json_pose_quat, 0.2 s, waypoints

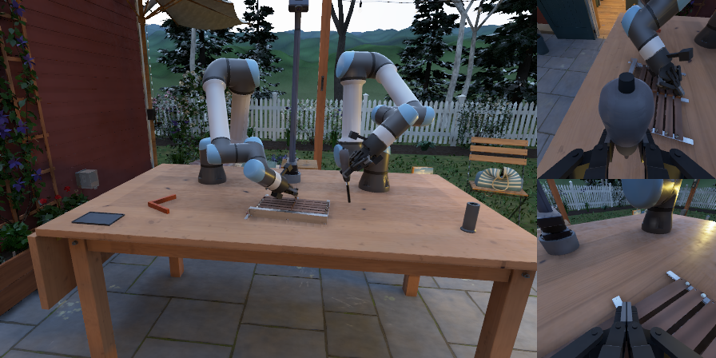R 329 23 46, -68 52 -52, 61 80 1, 0. L 485 217 196, 10 -68 -72, -99 -15 0, 29. Camera 1563 51 470, -95 -11 -28, -11 99 1
{"right": {"position": [0.329, 0.023, 0.046], "rotation": [0.463, -0.276, -0.827, -0.160], "gripper": 0.000}, "left": {"position": [0.485, 0.217, 0.196], "rotation": [0.244, 0.704, -0.604, 0.281], "gripper": 0.029}}

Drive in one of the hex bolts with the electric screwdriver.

{"right": {"position": [0.328, 0.023, 0.043], "rotation": [0.461, -0.278, -0.828, -0.158]}, "left": {"position": [0.482, 0.168, 0.188], "rotation": [0.262, 0.656, -0.659, 0.259], "gripper": 0.000}}
